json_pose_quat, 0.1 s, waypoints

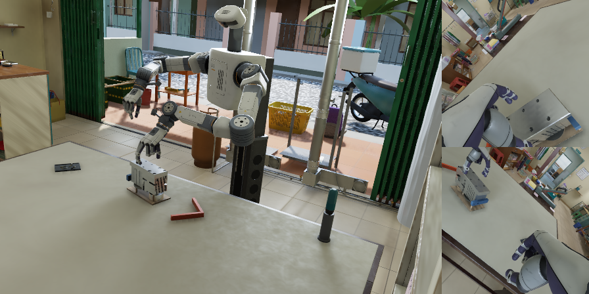R 480 -209 232, 0 0 -100, 82 57 0, 9, tips 15 30 124, 15 65 125, 6 44 75, -10 40 66, -21 39 59. L 550 202 166, -1 0 -100, -96 -27 1, 82, tips 15 2 124, 24 -96 126, 6 -95 125, -10 -40 66, -22 -39 59. Base. Camera 1080 1624 778, -50 -80 -34, -86 50 9
{"right": {"position": [0.480, -0.209, 0.232], "rotation": [0.000, -0.461, -0.887, 0.000], "gripper": 0.009, "thumb": [0.015, 0.030, 0.124], "index": [0.015, 0.065, 0.125], "middle": [0.006, 0.044, 0.075], "ring": [-0.010, 0.040, 0.066], "little": [-0.021, 0.039, 0.059]}, "left": {"position": [0.550, 0.202, 0.166], "rotation": [0.003, 0.798, -0.603, -0.002], "gripper": 0.082, "thumb": [0.015, 0.002, 0.124], "index": [0.024, -0.096, 0.126], "middle": [0.006, -0.095, 0.125], "ring": [-0.010, -0.040, 0.066], "little": [-0.022, -0.039, 0.059]}, "base": [0.000, 0.000, 0.000]}

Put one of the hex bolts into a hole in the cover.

{"right": {"position": [0.479, -0.209, 0.231], "rotation": [0.000, -0.463, -0.886, -0.003], "thumb": [0.015, 0.031, 0.124], "middle": [0.006, 0.044, 0.074], "ring": [-0.010, 0.040, 0.065], "little": [-0.021, 0.040, 0.059]}, "left": {"position": [0.550, 0.202, 0.171], "rotation": [0.004, 0.795, -0.606, -0.006], "gripper": 0.083, "index": [0.024, -0.095, 0.126], "middle": [0.006, -0.096, 0.126], "ring": [-0.010, -0.041, 0.065], "little": [-0.022, -0.040, 0.058]}}
